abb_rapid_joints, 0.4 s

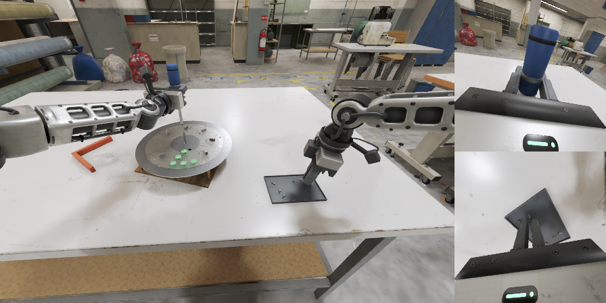R joints 112 54 -124 102 -77 64 153, 457 -255 30, 6 13 -99, -93 37 0, 9. L joints 91 25 -109 65 -23 -28 -55, 759 117 188, 97 -26 0, -26 -97 0, 34. Torso joints 272. Base. Head -4 38. Camera 126 -6 398, 78 -6 -62, -7 -100 0
T_ROB_R: MoveAbsJ [111.5,54.1,-124.1,101.8,-76.9,64.1,152.9], vmax, fine, tool0;
T_ROB_R: g_MoveTo 8.7;
T_ROB_L: MoveAbsJ [91.4,24.6,-108.8,64.9,-23.0,-28.2,-54.6], vmax, fine, tool0;
T_ROB_L: g_MoveTo 33.6;
Set_torso [272.0];
Set_base [0.0,0.0,0.0];
Set_head [-4.1,38.1];

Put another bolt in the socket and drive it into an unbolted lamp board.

T_ROB_R: MoveAbsJ [108.6,59.1,-122.7,102.6,-75.3,58.3,147.9], vmax, fine, tool0;
T_ROB_R: g_MoveTo 9.3;
T_ROB_L: MoveAbsJ [91.3,24.9,-108.7,65.4,-23.2,-28.6,-54.6], vmax, fine, tool0;
T_ROB_L: g_MoveTo 0.0;
